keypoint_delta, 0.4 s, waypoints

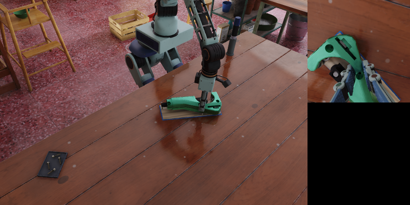R 221 822 882, -1 100 4, -30 3 -95, 21. Base. Camera 880, 0 68 74, 100 0 0

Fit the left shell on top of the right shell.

R500502500494501480506499520 B500500500
